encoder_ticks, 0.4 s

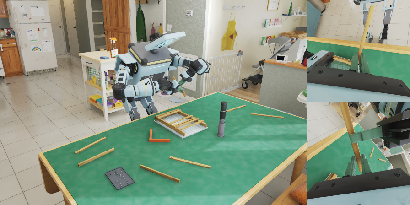R joints 98 44 -72 113 -68 41 81, 469 -11 195, 0 91 -42, 50 37 79, 16. L joints 113 24 -72 94 -59 93 -112, 421 18 217, -50 -36 -79, 0 91 -42, 6. Torso joints 363. Base. Camera 1703 -1288 804, -72 59 -37, 63 77 0
3163,2553,1234,3336,1270,2515,2969,16,3334,2317,1225,3115,1376,3109,770,6,363,0,0,2048

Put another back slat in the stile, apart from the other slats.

3163,2551,1232,3336,1267,2513,2970,25,3334,2317,1225,3115,1376,3109,770,0,363,0,0,2048
